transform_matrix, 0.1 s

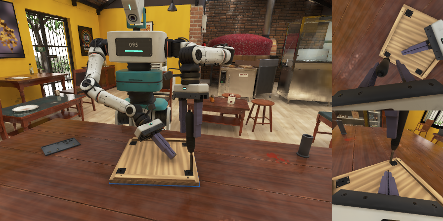R 527 247 42, 45 71 -55, 85 -53 0, 2. L 572 313 170, 17 4 -98, -75 -64 -16, 62. Base. Camera 1165 295 440, -94 -11 -31, -11 99 1
right matrix: 0.294 0.846 0.445 0.527 0.464 -0.533 0.707 0.247 0.836 -0.001 -0.549 0.042; gripper: 0.002
left matrix: 0.636 -0.754 0.167 0.572 -0.768 -0.638 0.043 0.313 0.074 -0.156 -0.985 0.170; gripper: 0.062
base: 0.000 0.000 0.000

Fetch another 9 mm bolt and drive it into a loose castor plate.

right matrix: 0.289 0.855 0.430 0.522 0.476 -0.518 0.710 0.232 0.830 0.000 -0.557 0.046; gripper: 0.000
left matrix: 0.638 -0.759 0.133 0.576 -0.769 -0.637 0.054 0.314 0.043 -0.137 -0.990 0.169
